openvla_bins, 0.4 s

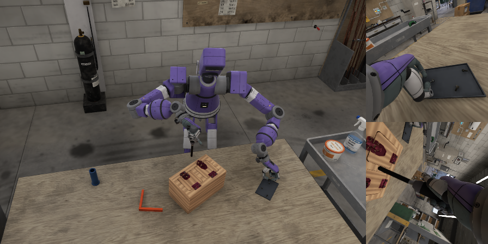R 43 115 1432, -16 85 -51, 99 17 -3, 0, tips 65 96 78, 21 30 73, 6 27 62, -12 24 57. L 535 361 1722, -9 91 41, -96 -19 19, 7, tips 18 -31 106, 18 -62 108, 6 -44 74, -10 -40 66. Base. Camera 1386, 3 -76 -64

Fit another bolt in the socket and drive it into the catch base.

128 128 128 128 128 128 0 128 128 128 128 128 128 128 128 128 128 128 128 127 141 131 128 129 129 19 128 128 128 128 128 128 128 128 128 128 128 128 128 128 128
